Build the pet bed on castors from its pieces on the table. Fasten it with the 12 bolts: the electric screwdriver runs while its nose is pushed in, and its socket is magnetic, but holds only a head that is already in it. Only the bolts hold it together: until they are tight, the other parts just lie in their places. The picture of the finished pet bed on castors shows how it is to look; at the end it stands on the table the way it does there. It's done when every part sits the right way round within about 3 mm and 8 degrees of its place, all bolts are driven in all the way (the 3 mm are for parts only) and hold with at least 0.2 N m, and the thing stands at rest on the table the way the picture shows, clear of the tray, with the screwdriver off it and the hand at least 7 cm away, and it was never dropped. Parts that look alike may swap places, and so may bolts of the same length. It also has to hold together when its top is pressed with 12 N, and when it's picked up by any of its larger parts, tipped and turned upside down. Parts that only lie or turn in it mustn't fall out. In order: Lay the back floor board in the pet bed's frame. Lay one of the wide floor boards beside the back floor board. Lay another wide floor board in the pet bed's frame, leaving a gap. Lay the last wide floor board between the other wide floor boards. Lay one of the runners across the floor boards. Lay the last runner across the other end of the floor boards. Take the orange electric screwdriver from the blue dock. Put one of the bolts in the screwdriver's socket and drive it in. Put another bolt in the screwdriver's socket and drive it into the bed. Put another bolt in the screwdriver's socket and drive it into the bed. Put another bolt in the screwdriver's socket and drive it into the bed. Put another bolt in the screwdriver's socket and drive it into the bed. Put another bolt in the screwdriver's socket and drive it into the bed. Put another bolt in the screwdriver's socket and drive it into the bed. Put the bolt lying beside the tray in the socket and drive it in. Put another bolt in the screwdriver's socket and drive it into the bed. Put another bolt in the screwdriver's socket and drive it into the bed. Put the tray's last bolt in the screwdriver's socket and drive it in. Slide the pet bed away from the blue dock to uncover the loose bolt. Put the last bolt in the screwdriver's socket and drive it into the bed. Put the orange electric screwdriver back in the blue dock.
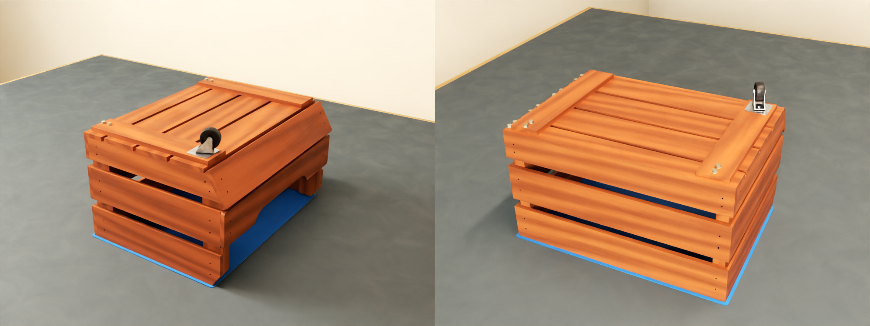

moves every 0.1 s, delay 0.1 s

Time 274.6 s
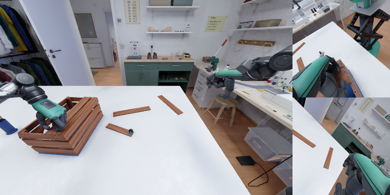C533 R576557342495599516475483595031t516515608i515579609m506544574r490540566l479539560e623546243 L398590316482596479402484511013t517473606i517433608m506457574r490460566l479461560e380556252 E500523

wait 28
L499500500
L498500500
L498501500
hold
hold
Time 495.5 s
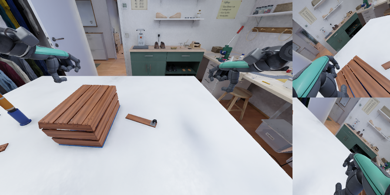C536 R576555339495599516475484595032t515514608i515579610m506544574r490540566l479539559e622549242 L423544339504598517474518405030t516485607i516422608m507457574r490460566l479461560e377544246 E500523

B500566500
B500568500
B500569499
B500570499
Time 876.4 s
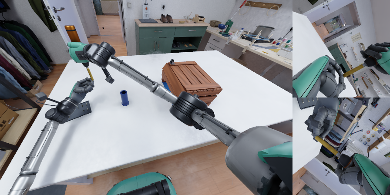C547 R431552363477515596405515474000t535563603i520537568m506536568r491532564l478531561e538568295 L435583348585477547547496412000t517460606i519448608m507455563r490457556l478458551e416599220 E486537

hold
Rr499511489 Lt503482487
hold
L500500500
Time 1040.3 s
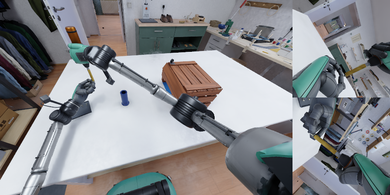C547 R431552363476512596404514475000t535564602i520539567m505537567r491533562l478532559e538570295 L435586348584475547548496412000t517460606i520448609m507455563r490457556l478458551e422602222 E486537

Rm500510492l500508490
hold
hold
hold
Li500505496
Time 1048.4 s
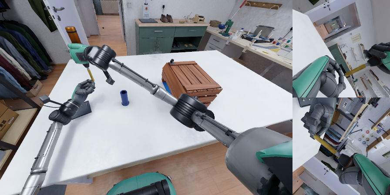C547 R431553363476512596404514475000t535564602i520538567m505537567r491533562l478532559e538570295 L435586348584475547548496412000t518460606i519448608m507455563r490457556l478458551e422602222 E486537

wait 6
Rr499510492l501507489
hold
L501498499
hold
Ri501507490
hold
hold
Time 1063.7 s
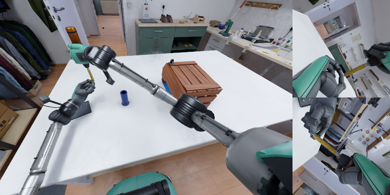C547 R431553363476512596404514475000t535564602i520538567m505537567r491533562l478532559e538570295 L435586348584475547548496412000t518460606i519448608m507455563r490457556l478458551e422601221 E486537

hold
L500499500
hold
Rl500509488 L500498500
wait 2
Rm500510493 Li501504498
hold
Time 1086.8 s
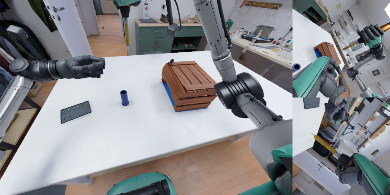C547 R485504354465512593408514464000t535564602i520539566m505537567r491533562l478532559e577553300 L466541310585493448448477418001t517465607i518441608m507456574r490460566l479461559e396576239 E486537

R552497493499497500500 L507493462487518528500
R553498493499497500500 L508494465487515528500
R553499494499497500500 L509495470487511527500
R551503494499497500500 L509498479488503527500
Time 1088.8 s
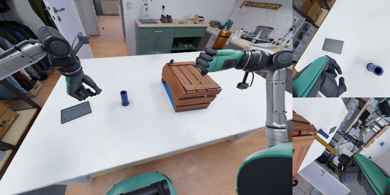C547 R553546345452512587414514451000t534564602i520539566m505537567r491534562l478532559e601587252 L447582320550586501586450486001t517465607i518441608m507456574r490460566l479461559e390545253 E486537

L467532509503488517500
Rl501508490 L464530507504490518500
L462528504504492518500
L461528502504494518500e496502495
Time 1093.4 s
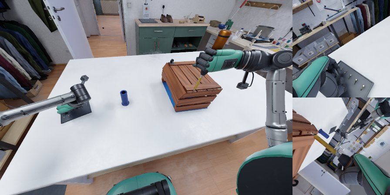C547 R553546345452512587414514451000t534564602i520539567m505537567r491534562l478532559e601587252 L405616325486597521599512510001t517465607i518441608m507456574r490460566l479461559e390552250 E486537

R501502502
R501503501
R500503500
R500502499
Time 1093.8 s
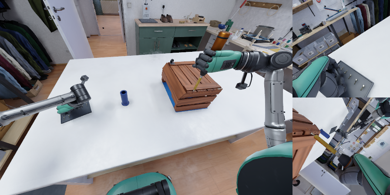C547 R553547345452512587414514451000t534564602i520539567m505537567r491534562l478532559e600587252 L405616325486597521599512510001t517465607i518441608m507456574r490460566l479461559e390552250 E486537

R500501499i501507490
Rl500507489
hold
Rm500510492
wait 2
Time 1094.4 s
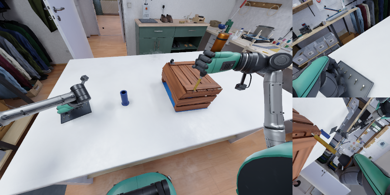C547 R553548345452512587414514451000t534564602i520539566m506537567r491534562l478532559e600587252 L405616325486597521599512510001t517465607i518441608m507456574r490460566l479461559e390552250 E486537

hold
hold
hold
hold
Rl501507489
Rr498510492
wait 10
Rm500510493r499510493
hold
hold
hold
hold
Ri500508491l500507490
hold
hold
Rr499510492
hold
R500500500
R500501499
R499501499
R499500499
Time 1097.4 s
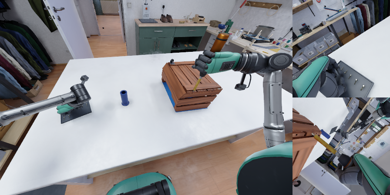C547 R553549345452512587414514451000t534564602i520539567m506537567r491534562l478532559e600588251 L405616325486597521599512510001t517465607i518441608m507456574r490460566l479461559e390552250 E486537

R499500499
R499501499i501507490l500507489
R499501499
R499501499
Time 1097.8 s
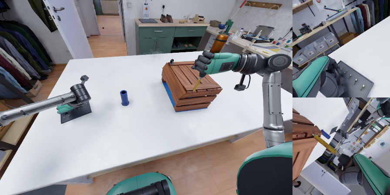C547 R553549345452511587414514451000t534564602i520539566m506537567r491534562l478532559e600588251 L405616325486597521599512510001t517465607i518441608m507456574r490460566l479461559e390552250 E486537

hold
hold
R499500500
hold
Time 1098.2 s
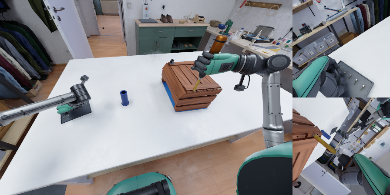C547 R553549345452512587414514451000t534564602i520539566m506537567r491534562l478532559e600588251 L405616325486597521599512510001t517465607i518441608m507456574r490460566l479461559e390552250 E486537

hold
Rl501507489
hold
Ri501508491
hold
R500500499
R501500499
R502500499
R502500500
R502500501
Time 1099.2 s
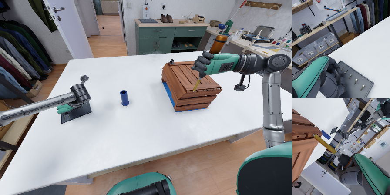C547 R553549345452512587414514451000t534564602i520539566m506537567r491534562l478532559e600588251 L405616325486597521599512510001t517465607i518441608m507456574r490460566l479461559e390552250 E486537

hold
R500500502m500509492
hold
R499500502
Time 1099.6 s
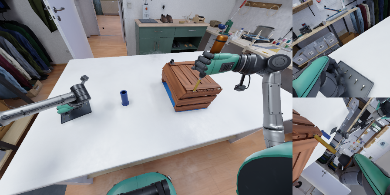C547 R553550346452513587414514451000t534564602i520539566m506537566r491534562l478532559e600587252 L405616325486597521599512510001t517465607i518441608m507456574r490460566l479461559e390552250 E486537

R499500501
R498500500i500508491
hold
R499500498m499510493
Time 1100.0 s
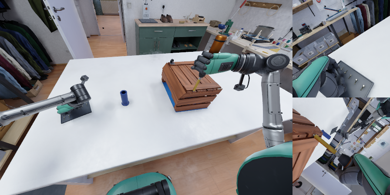C547 R553550346452513587414514451000t534564602i520539566m506537566r491534562l478532559e600587252 L405616325486597521599512510001t517465607i518441608m507456574r490460566l479461559e390552250 E486537

Rl500507490
R500500498
hold
R501500499
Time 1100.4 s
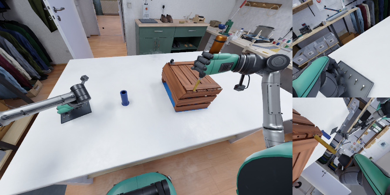C547 R553550345452512587414514451000t534564602i520539567m505537567r491534562l478532559e600588251 L405616325486597521599512510001t517465607i518441608m507456574r490460566l479461559e390552250 E486537

hold
R502500500r498510492
R501500501
hold
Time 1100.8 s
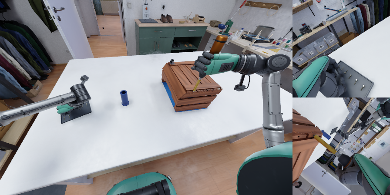C547 R554550346452512587414514451000t534564602i520539567m505537567r490534562l478532559e600588252 L405616325486597521599512510001t517465607i518441608m507456574r490460566l479461559e390552250 E486537

R500500501i501507490m500510492
R499500501
Rl501507489
R499499500r499510492
R499499499
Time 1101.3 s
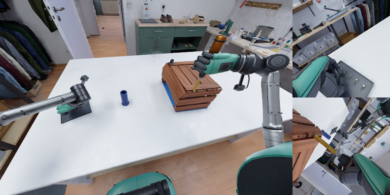C547 R553550346452513587414514451000t534564602i520539566m505537566r490534562l478532559e600587252 L405616325486597521599512510001t517465607i518441608m507456574r490460566l479461559e390552250 E486537

Rm500510493l500507489
hold
R500499499
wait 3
R500500500
hold
hold
Rr499510493
L500500500
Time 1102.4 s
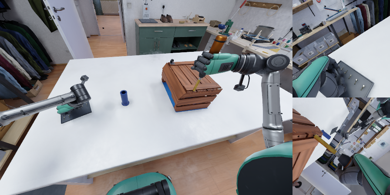C547 R553550346452512587414514451000t534564602i520539566m505537567r491534562l478532559e600588252 L405616325486597521599512510001t517465607i518441608m507456574r490460566l479461559e390552250 E486537

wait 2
Ri500508491
Rl501507489
hold
R500501500
Rr499510492
R500502500
R500503500
hold
R500503500m501510492
hold
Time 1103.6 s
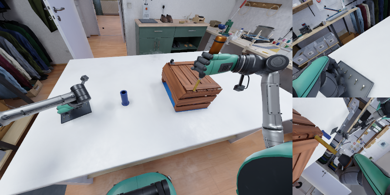C547 R553550346452513587414514451000t534564602i520539566m505537567r491534562l478532559e600588252 L405616325486597521599512510001t517465607i518441608m507456574r490460566l479461559e390552250 E486537

hold
R500503500i501508491
Rm500510493
R500503500
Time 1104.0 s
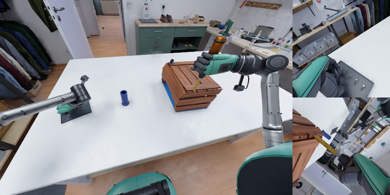C547 R553551346452513587414514451000t534564602i520539566m506537566r491534562l478532559e600588251 L405616325486597521599512510001t517465607i518441608m507456574r490460566l479461559e390552250 E486537

Rl500507489
R499503500m499510493
hold
hold
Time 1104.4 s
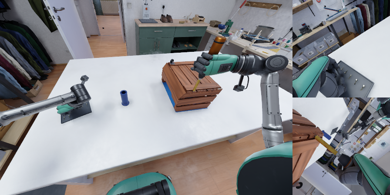C547 R553551346452513587414514451000t534564602i520539566m506537567r491534562l478532559e600588252 L405616325486597521599512510001t517465607i518441608m507456574r490460566l479461559e390552250 E486537

R500502500
hold
hold
Rl501507489
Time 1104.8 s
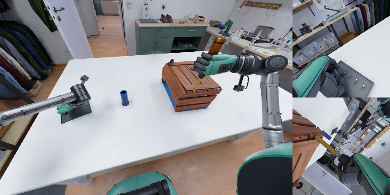C547 R553551346452513587414514451000t534564602i520539566m505537567r491534562l478532559e600588251 L405616325486597521599512510001t517465607i518441608m507456574r490460566l479461559e390552250 E486537

hold
hold
Ri501507490
Rm500510492
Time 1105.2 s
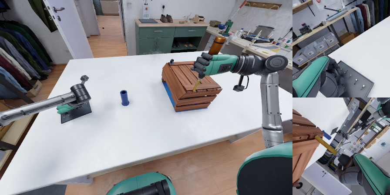C547 R553551346452513587414514451000t534564602i520539566m505537567r491534562l478532559e600588251 L405616325486597521599512510001t517465607i518441608m507456574r490460566l479461559e390552250 E486537

hold
hold
hold
R500502500 L500501501500498500500
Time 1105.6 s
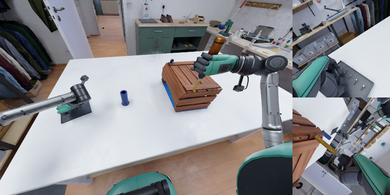C547 R553551346452513587414514451000t534564602i520539566m505537566r491534562l478532559e600588251 L405616325486597521599512510001t517465607i518441608m507456574r490460566l479461559e390552250 E486537

Rl500507489 L500503504500496500500
R500503501 L501505507500493500500
L502507509500490500500
L502508509500490500500
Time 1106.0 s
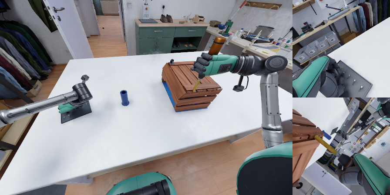C547 R553551346452513587414514451000t534564602i520539566m505537566r491534562l478532559e600588251 L405617327485597520598512517001t517465607i518441608m507456574r490460566l479461559e393554254 E486537

R500503500 L501508508500492500500
Rl501507489 L500506505500494501500
R500503500 L500505502
L500504501
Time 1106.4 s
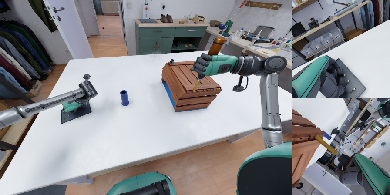C547 R553551346452513587414514451000t534564602i520539566m505537566r491534562l478532559e600588251 L405620330482597518595512528001t517465607i518441608m507456574r490460566l479461559e398556257 E486537

R500503501i500508491 L500504500
R500504501 L500503500
hold
Rm500510493 Lt500501500
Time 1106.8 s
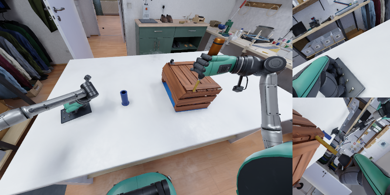C547 R553552346452513587414514451000t534564602i520539566m505537566r491534562l478532559e600588251 L405622330482597518595513528001t517464606i518441608m507456574r490460566l479461559e398557258 E486537

R499503500
R499504500
Rl500507489
hold
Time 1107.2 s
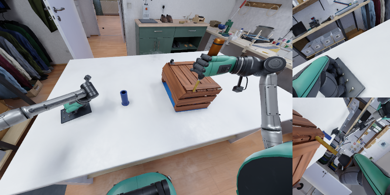C547 R553552346452513587414514450000t534564602i520539567m505537567r491534562l478532559e600588251 L405622330482597518595513528001t518464606i518441608m507456574r490460566l479461559e398557258 E486537

R499504501
Rl501507489
Lt500502501
Ri501507490
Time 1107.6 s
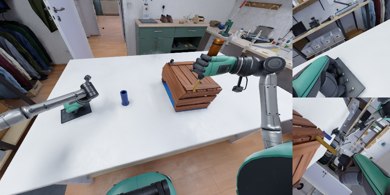C547 R553552346452513587414514450000t534564602i520539567m505537567r491534562l478532559e600588251 L405622330482597518595512528001t518465606i518441608m507456574r490460566l479461559e398557258 E486537

hold
Rl499509488 Lt499502501
hold
hold
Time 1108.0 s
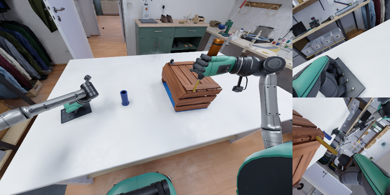C547 R553552346452513587414514451000t534564602i520539566m505537567r491534562l478532559e600588251 L405622330482597518595512528001t518465606i518441608m507456574r490460566l479461559e398557258 E486537

hold
Lt499502502
hold
hold
Rl500510489
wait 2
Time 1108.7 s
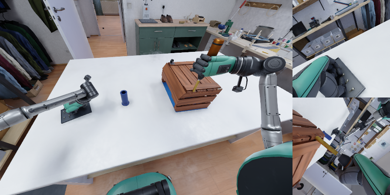C547 R553552346452513587414514451000t534564602i520539566m505537567r491534562l478532559e600588251 L405622330482597518595512528001t518465606i518441608m507456574r490460566l479461559e398557258 E486537

hold
Ri501508491
Rl500509488
hold
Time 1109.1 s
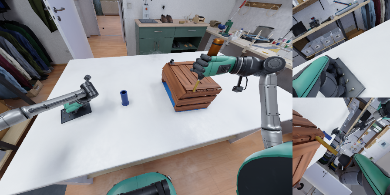C547 R553552346452513587414514451000t534564602i520539566m505537567r491534562l478532559e600588251 L405622330482597518595512528001t518465606i518441608m507456574r490460566l479461559e398557258 E486537

L500501501t500498501i501504500
L500500501t500496500i501506499
Rm500509492
Li500505500
Lt500498500i500503500
